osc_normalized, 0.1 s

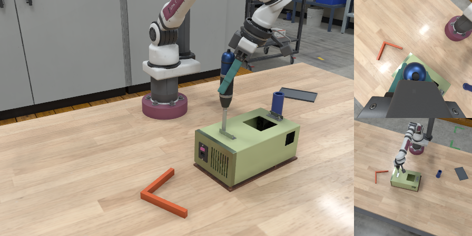R 424 -48 249, -33 -27 -91, -64 77 1, 34. Camera 1120 -579 583, -78 44 -44, 49 87 0

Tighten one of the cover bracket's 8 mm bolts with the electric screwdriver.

[-0.001, -0.002, -0.002, 0.000, 0.000, 0.000, 0.99]
